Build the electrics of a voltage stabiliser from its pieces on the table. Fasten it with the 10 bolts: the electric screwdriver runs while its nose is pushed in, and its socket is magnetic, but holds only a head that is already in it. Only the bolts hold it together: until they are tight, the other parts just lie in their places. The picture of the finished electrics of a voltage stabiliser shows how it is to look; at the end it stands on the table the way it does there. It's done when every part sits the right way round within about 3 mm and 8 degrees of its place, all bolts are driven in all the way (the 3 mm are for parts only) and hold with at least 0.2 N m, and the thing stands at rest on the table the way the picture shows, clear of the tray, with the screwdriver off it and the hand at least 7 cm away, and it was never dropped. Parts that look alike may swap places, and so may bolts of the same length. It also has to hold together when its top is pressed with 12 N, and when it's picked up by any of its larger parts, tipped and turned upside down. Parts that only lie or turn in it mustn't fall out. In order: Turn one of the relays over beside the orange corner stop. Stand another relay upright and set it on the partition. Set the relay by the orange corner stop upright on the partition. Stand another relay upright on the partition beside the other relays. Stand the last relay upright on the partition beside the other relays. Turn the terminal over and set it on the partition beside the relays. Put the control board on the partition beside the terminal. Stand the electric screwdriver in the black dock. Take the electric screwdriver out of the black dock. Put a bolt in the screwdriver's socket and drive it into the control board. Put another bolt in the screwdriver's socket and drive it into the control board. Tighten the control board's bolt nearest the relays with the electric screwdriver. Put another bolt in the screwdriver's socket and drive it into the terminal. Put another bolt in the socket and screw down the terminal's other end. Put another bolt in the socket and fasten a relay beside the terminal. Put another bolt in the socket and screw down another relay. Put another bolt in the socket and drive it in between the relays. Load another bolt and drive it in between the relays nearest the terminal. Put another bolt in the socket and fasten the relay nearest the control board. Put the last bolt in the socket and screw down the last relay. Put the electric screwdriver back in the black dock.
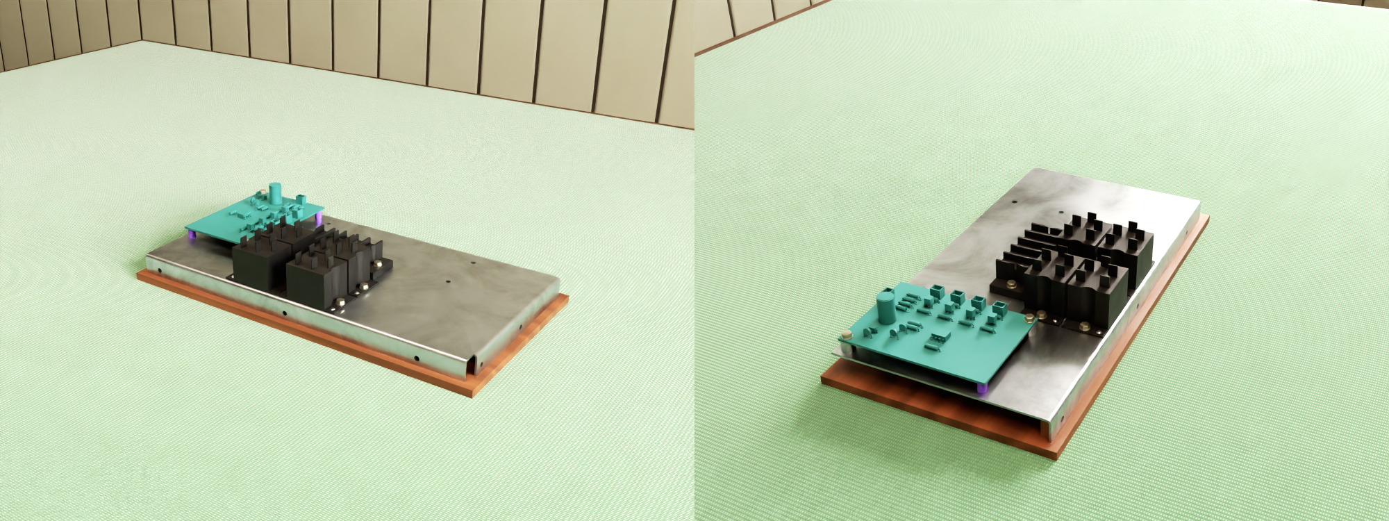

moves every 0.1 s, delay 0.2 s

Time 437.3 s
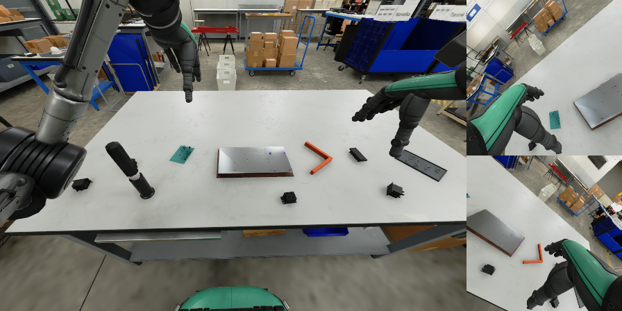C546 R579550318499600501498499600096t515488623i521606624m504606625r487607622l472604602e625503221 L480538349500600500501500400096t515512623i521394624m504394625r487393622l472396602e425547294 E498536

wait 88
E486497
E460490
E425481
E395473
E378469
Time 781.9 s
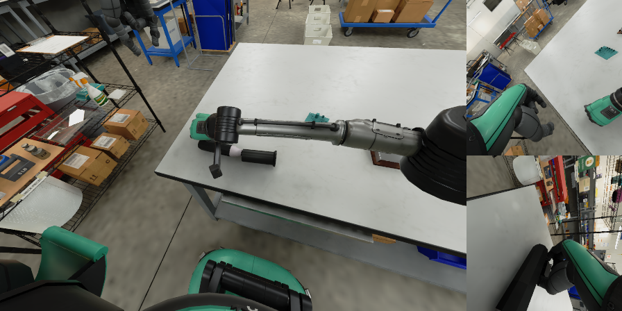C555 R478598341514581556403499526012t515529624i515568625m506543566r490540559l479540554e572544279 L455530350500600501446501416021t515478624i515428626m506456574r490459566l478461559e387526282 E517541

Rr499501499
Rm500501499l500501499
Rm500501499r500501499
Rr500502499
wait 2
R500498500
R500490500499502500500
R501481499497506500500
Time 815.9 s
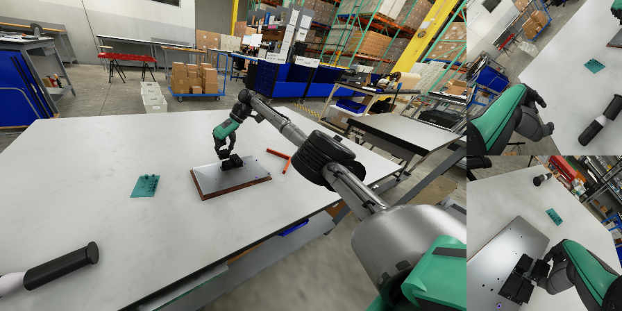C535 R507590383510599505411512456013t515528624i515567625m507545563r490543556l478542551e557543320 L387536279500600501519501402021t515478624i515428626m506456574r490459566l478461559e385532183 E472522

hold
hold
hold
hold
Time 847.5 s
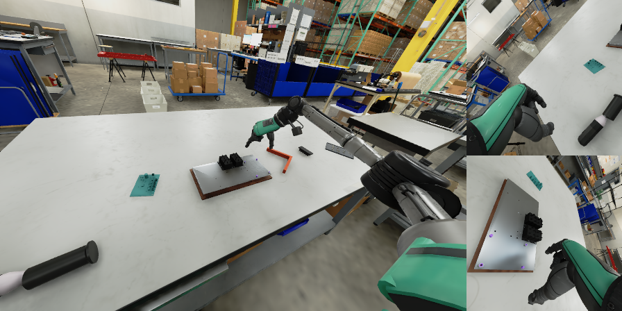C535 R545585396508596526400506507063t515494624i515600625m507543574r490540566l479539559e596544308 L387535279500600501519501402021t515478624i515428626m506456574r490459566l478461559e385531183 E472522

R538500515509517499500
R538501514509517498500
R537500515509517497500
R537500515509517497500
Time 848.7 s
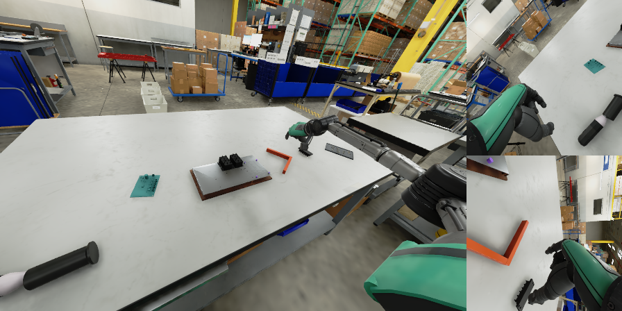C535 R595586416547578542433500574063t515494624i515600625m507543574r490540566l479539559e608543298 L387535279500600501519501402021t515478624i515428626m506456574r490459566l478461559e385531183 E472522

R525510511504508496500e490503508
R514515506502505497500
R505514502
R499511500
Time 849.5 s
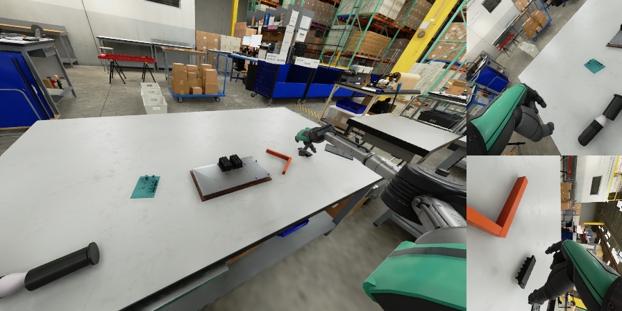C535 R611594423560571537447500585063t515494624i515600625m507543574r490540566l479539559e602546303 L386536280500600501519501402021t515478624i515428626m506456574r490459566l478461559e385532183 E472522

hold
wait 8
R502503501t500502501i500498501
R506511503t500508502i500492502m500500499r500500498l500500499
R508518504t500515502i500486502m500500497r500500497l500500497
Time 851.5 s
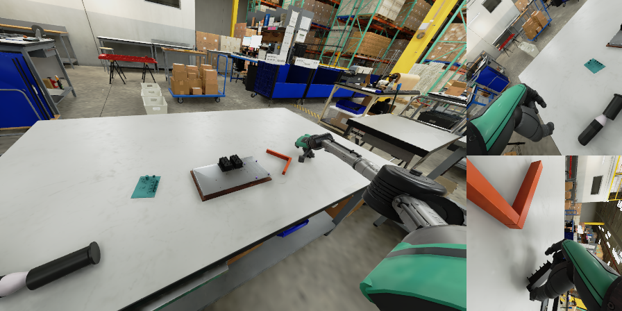C535 R615603426560571537447500585056t514499625i515597626m506543573r490540564l479539558e597550307 L386536280500600501519501402021t515478624i515428626m506456574r490459566l478461559e385532184 E472522

Rt500519502i500483502m501500497r500500497l500500497
Rt501518501i501483501m501500497l501500497
Ri501486500m500500497r500500497
Rm500500497r500500497l501501498
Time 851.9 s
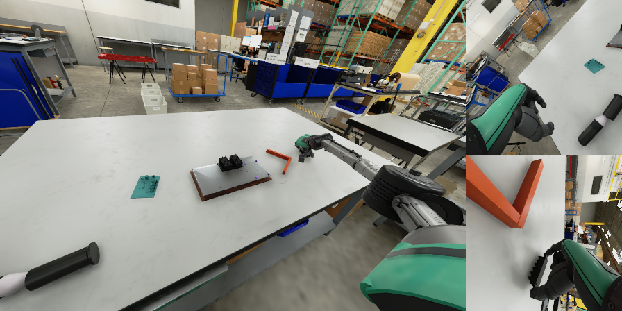C535 R615603426560571537447500585049t515503625i515590627m506543572r490540564l479539557e597551306 L386536280500600501519501402021t515478624i515428626m506456574r490459566l478461559e385532183 E472522

Rt500514500m500500497l500500498
Rt500515500m500500497r500500497l500500498
Rm500500497l500500498
Rm500500497r500501497l500501498
Rm500500497l500501498
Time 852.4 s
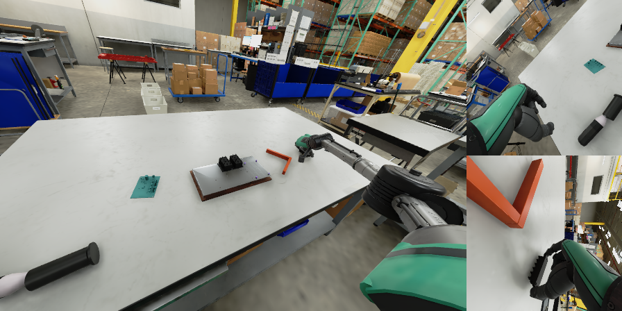C535 R615603425560571537447500585048t515504625i516589627m506543568r490540560l479539554e597550306 L386536280500600501519501402021t515478624i515428626m506456574r490459566l478461559e385532183 E472522

Ri500486500
Rm500501498r499501498l500501499
Rt501511500i500490500m500501499r500501499
Rt500504500i500497500m500500501
Rt500499500i501501500r500499501l500499501
Rt500499500i501501500r500499501
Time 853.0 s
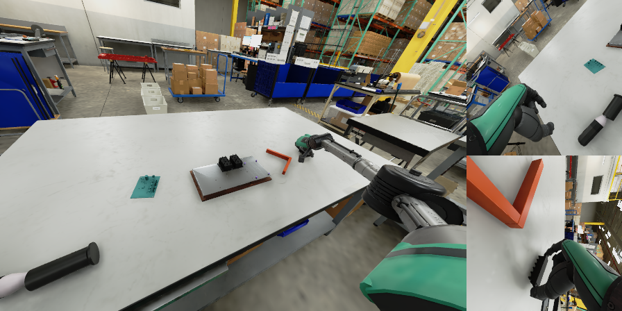C535 R615603425560571537447500585048t515504625i515590626m506544563r490542556l479541551e597550306 L386536280500600501519501402021t515478624i515428626m506456574r490459566l478461559e385532183 E472522

Rt500498501i500501501
Rt500498501i500502501
Rt500496500i500503500
Rt500495499i500505499m500499503r500500502l500500502
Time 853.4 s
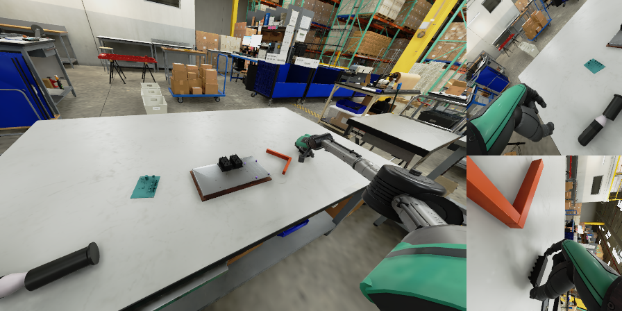C535 R615603425560571537447500585052t515501626i516592627m506544565r490541558l478540552e597550306 L386536280500600501519501402021t515478624i515428626m506456574r490459566l478461559e385532183 E472522

Rt500493498i500507498m500500506r500498503l500500503
Rt500492498i500508498m500500506r500499505l500499503
Rt500493499i500506499m500500506r500500504l501498503
Rm500500504r500500503l501499503
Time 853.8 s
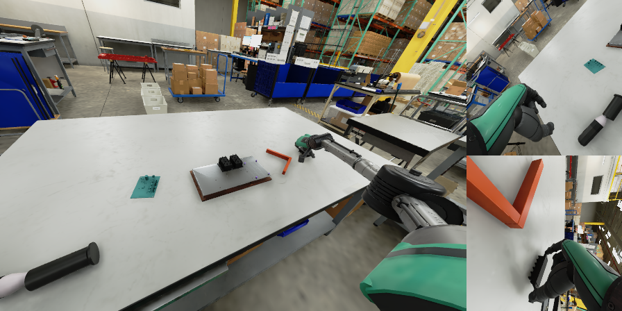C535 R615603425560571537447500585061t515495625i516599625m506543569r490540560l478540554e597550306 L386536280500600501519501402021t515478624i515428626m506456574r490459566l478461559e385532183 E472522

Rr500500502l501499502
Ri499501500r500500502l500500502
hold
Ri500502499r500500502
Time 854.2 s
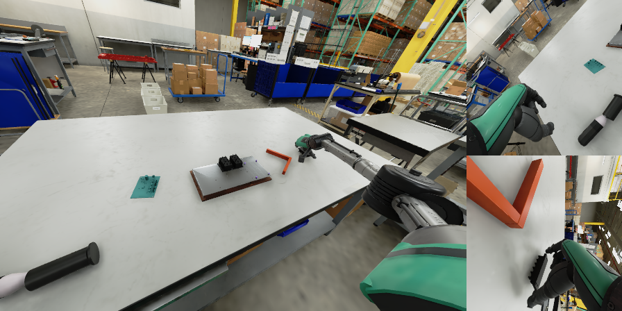C535 R615603425560571537447500585068t515490624i515602625m506543574r491540564l479538558e597550306 L386536280500600501519501402021t515478624i515428626m506456574r490459566l478461559e385532183 E472522

Rl500501501
hold
Rl500500501
hold
hold
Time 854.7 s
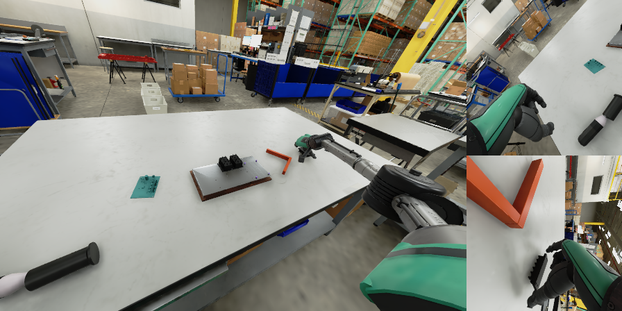C535 R615603425560571537447500585069t515489624i515604624m506543574r490540566l479539559e597550306 L386536280500600501519501402021t515478624i515428626m506456574r490459566l478461559e385532183 E472522

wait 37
R500499499
R498493498
R496488497
R495484497
R494485496
R494484496
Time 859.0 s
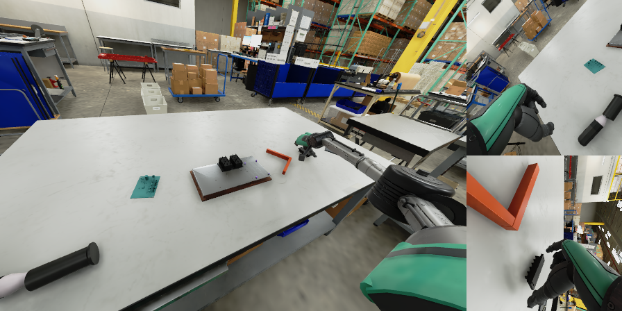C535 R614600425560571537447500585070t515490624i515604624m506543574r490540566l479539560e598549305 L386536280500600501519501402021t515478624i515428626m506456574r490459566l478461559e385532183 E472522

R494485496
R497489498
R499496499
hold
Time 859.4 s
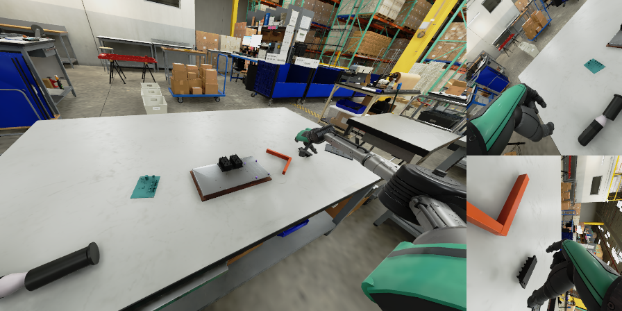C535 R611594423560571537447500585070t515490624i515604624m506543574r490540566l479539560e602547303 L386536280500600501519501402021t515478624i515428626m506456574r490459566l478461559e385532183 E472522

hold
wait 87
Rt500502501i500498501
R500500501500503500500t500504501i500495502
R500500503500506500500
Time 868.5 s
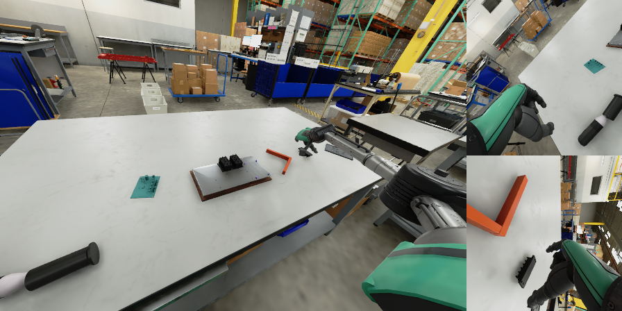C535 R611594423560571537447500585070t515490624i515604624m506543574r490540566l479539560e602547303 L386536280500600501519501402021t515478624i515428626m506456574r490459566l478461559e385532183 E472522

R499499503501506500500
R500499502
R501499500500501500500
hold
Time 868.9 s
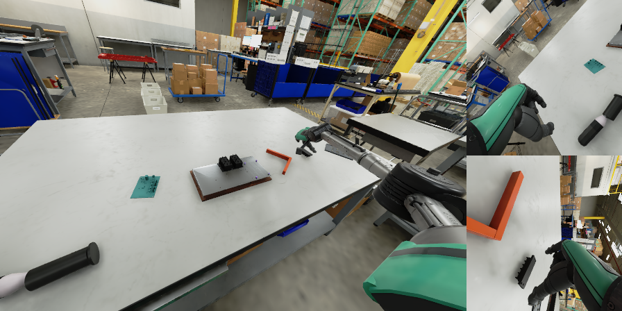C535 R611594424562571533453499588063t515493625i515600626m506543574r490540566l479539560e600547304 L386536280500600501519501402021t515478624i515428626m506456574r490459566l478461559e385532183 E472522

hold
R499500500
hold
hold
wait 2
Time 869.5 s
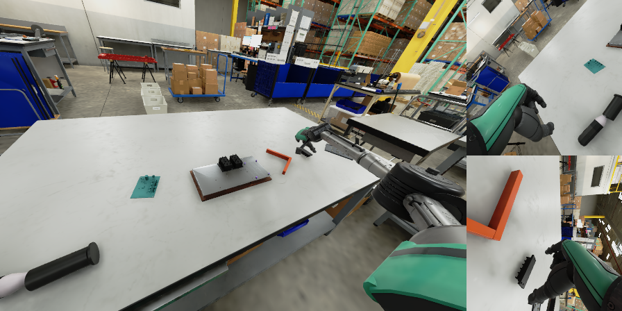C535 R611594424562571533454499589063t515494625i515599626m506543574r490540566l479539560e600547305 L386536280500600501519501402021t515478624i515428626m506456574r490459566l478461559e385532183 E472522

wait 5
R502504501t500501500i500499500
R505513503t500505501i500497501r500501499l500500499
R507519504t500511502i500491502m500500497r500500497l501500498
R508518505t500518502i500484503l501500497
R506514504t500516501i500485502m500500497r500500497
R505510502m500500497r500500497l501500497
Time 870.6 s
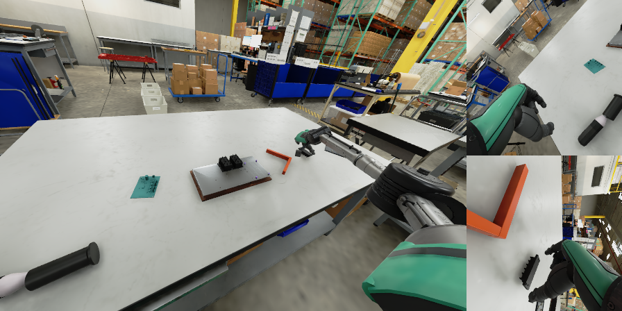C535 R613598425562571533454499589056t515498626i515596627m506543573r490540565l479539559e597549306 L386536280500600501519501402021t515478624i515428626m506456574r490459566l478461559e385532183 E472522

R504508500t502501500i501499500m500500497r500500497
Rt503497500i501502500m500500497r500500497l500500498
Rt504498500i501500500m500500497l500501498
Rt504501500i500498500r499501498
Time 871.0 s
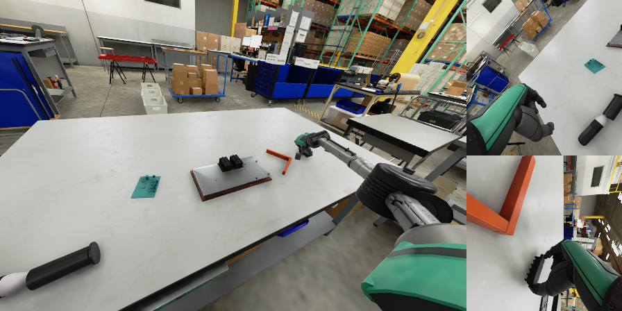C535 R615602427562571533453499589039t512511626i515586628m506543569r491540562l480539556e594551308 L386536280500600501519501402021t515478624i515428626m506456574r490459566l478461559e385532183 E472522

Rt504506500i500497500m500501498l500501499
Rt503508501i500496500m500501498l500501499
R500501501500500500500t503509500i500495499m500501498r500501499l500501499
Rt503510500i500495499r500501498l500501499
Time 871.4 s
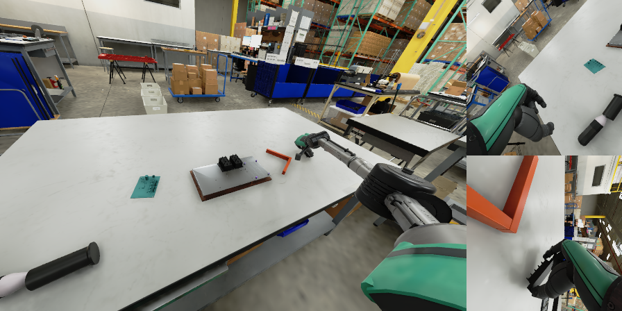C535 R615603426562571533454500589044t512506626i516585628m506544566r490540559l479540553e594551308 L386536280500600501519501402021t515478624i515428626m506456574r490459566l478461559e385532183 E472522

Rm500500499l500501498
Rt503509499i500495499m500500499r500501498
Rt503509499i500494499r500501499
R500501500t504515498i501488497
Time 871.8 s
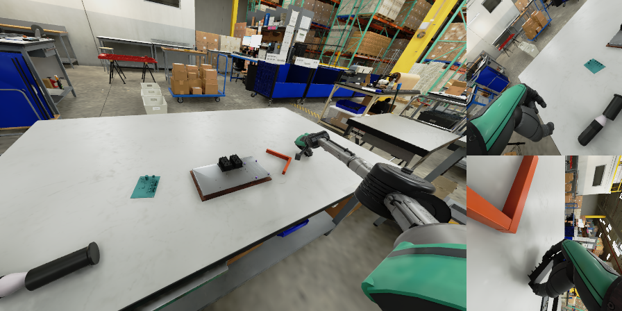C535 R615603426563571532454500589036t512512626i516580627m506545564r490541557l478541552e594551308 L386536280500600501519501402021t515478624i515428626m506456574r490459566l478461559e385532183 E472522

R500501500t504523495i501481495r499501499
Rt504522496i501481496
Rm500501500
Rr500501500
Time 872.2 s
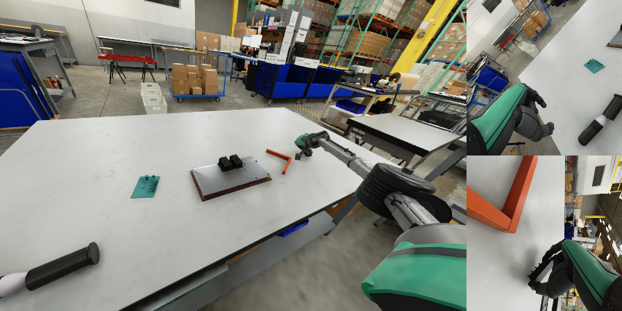C535 R615602426563571533454500589031t512515625i516577626m506544563r490542556l478542551e594551308 L386536280500600501519501402021t515478624i515428626m506456574r490459566l478461559e385532183 E472522

hold
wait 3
R500497500
R501487500499499501500
R496478497499499503500
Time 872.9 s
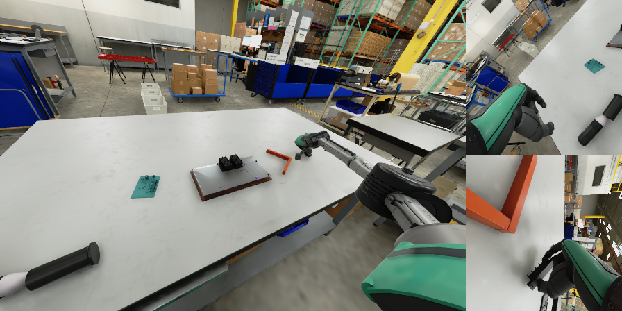C535 R615602426563571533454500589024t509522623i516576626m507545561r490543556l478542551e594551308 L386536280500600501519501402021t515478624i515428626m506456574r490459566l478461559e385532183 E472522

R488474491498498506500t504514497i501485496
R477477484496498507500t501512497i501491498
R467486476495497509500t500511497
R459495471494496510500t499511497i501491498
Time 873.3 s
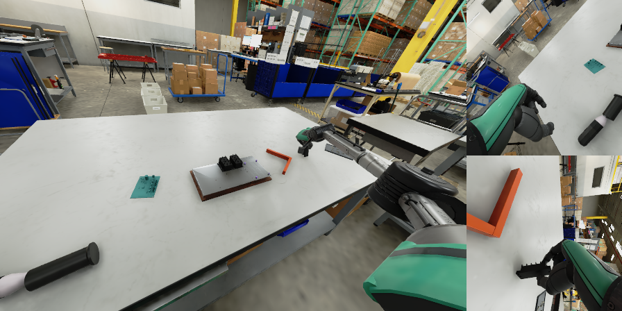C535 R611594424558575532452500588007t515533622i516563623m507545562r490543556l478542551e598548305 L386536280500600501519501402021t515478624i515428626m506456574r490459566l478461559e385532183 E472522

R457498469493496511500t499511497i501489497
R456499469493496511500t500511497i501488497
R457499469492496512500t500512497
R458499470491496512500t501513496i502488496
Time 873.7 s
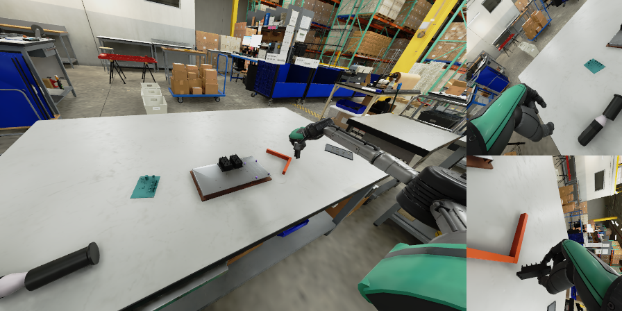C535 R596592414547583529448500585006t513534622i516563624m507545562r490543556l478542551e607544299 L386536280500600501519501402021t515478624i515428626m506456574r490459566l478461559e385532183 E472522

R457499470491496512500i502487496
R456500470491496512500
R455501470491495513500t507513496
R455503469490495513500
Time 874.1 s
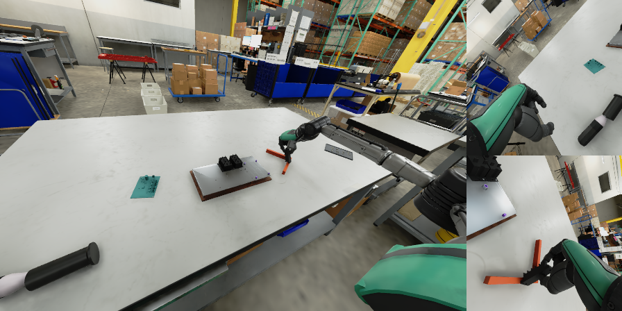C535 R575591399529593521442500582005t508534622i516562624m507545562r490543556l478542551e611542295 L386536280500600501519501402021t515478624i515428626m506456574r490459566l478461559e385532183 E472522

R456501469490495513500t504514496i501489497
R457501469489495512500
R457501470489495512500
R457501471489495512500t502513496i502487496e497500504
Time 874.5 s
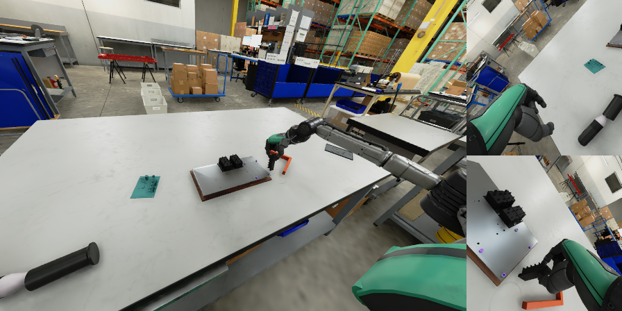C535 R556592386511599510437500577005t512534623i516562624m507545562r490543556l478542551e612541293 L386536280500600501519501402021t515478624i515428626m506456574r490459566l478461559e385532183 E472522

R456502471488495512500
R457500472489495512500t503513496i503486496
R457499470489495512500i502488496
R457499470489495511500
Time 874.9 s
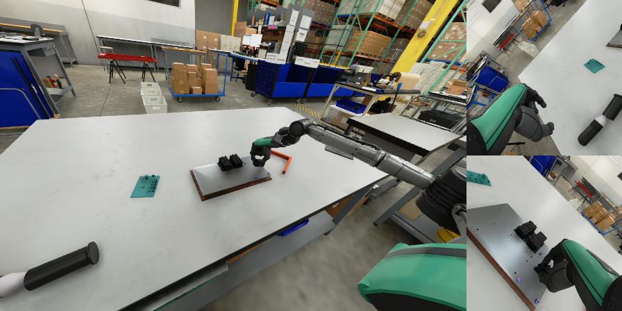C535 R538592373494600494431500573000t512538622i516560624m507545562r490543556l478542551e611541294 L387536279500600501519501402021t515478624i515428626m506456574r490459566l478461559e385532183 E472522

R457500471488495510500t501511497i501487496
R457501471488495510500
R458502470489496510500i502486495
R459502470489496510500t502512496i503485495
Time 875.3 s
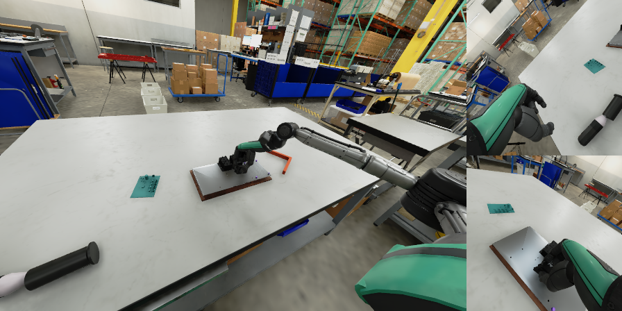C535 R521592362482596480427500568000t512539622i516560624m507545562r490543556l479542551e608544298 L386536279500600501519501402021t515478624i515428626m506456574r490459566l478461559e385532183 E472522

R459501470489496509500
R459501470489496509500e485510510
R457502470489496508500t503513496
R457502471490496508500
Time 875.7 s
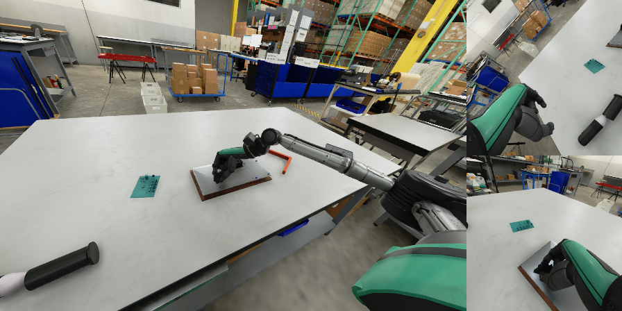C535 R501592348470587462422501563000t510539622i517558625m507545562r490543556l479542551e603549301 L387536279500600501519501402021t515478624i515428626m506456574r490459566l478461559e385532183 E472522

R457503471491496507500t503513496
R459503473491497506500
R463505476492497505500
R471509482494498505500t504513495e482511506
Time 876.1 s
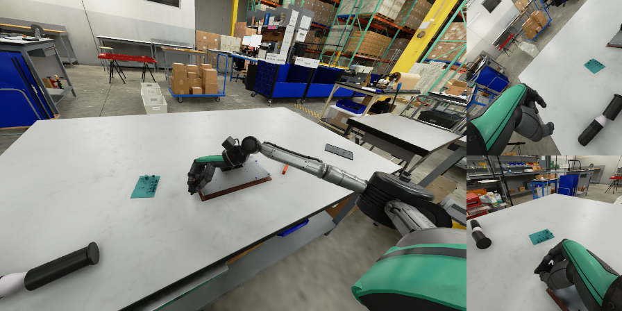C535 R482593335464577448418501558000t510540623i517557624m507545562r490543556l479542551e595555306 L386536280500600501519501402021t515478624i515428626m506456574r490459566l478461559e385532183 E472522

R480515488496499503500
R489517494498500502500t505513495
R496517498
R500514501t503513495
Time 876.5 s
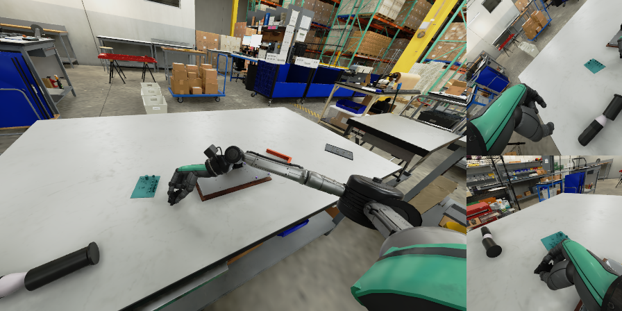C535 R471597328462571441417501555000t511540623i517557625m507545562r490543556l479542551e587560309 L386536280500600501519501402021t515478624i515428626m506456574r490459566l478461559e385532183 E472522

R502510502
Rt501512495i501486495
R503509501
Rt504512496
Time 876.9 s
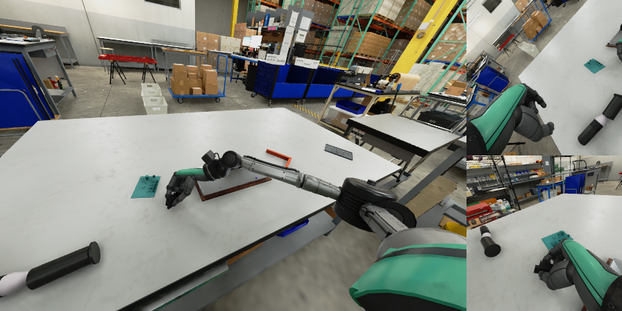C535 R470600328461571442417499555000t513540623i517558625m507545562r489543555l479542551e586563309 L386536280500600501519501402021t515478624i515428626m506456574r490459566l478461559e385532184 E472522

hold
Ri501485494
hold
hold
hold
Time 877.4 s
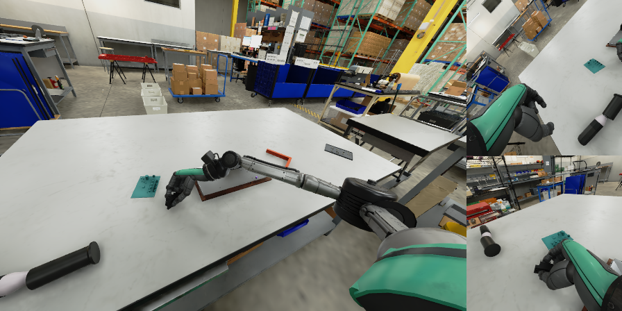C535 R470600328461572442417499555000t513540623i517559625m507545562r490543555l479542551e586563309 L386536280500600501519501402021t515478624i515428626m506456574r490459566l478461559e385532184 E472522

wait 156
R504508502
R504507502
R504506502
R504505502
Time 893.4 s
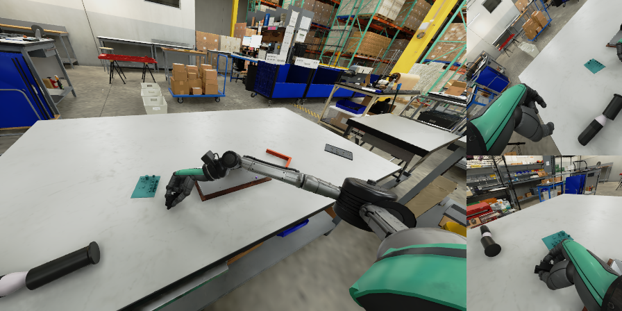C535 R470600328461572442417499555000t513540623i516559625m507545562r490543555l479542551e586563309 L386536280500600501519501402021t515478624i515428626m506456574r490459566l478461559e385532184 E472522

R504504502
hold
hold
hold
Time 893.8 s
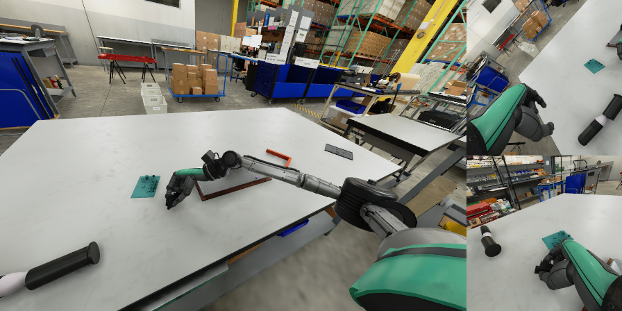C535 R470599328461571442417499555000t512540623i516558625m507545562r490543555l479542551e586562309 L386536280500600501519501402021t515478624i515428626m506456574r490459566l478461559e385532183 E472522

hold
hold
hold
hold
hold
hold
hold
hold
hold
hold
hold
hold
hold
hold
hold
hold
hold
hold
hold
Rt506513495
hold
hold
hold
hold
hold
hold
hold
hold
hold
hold
hold
hold
hold
hold
hold
hold
hold
hold
hold
hold
hold
hold
hold
Ri502486495
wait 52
R503505502499500499500
R503504501502500497500
R503504501505501496500
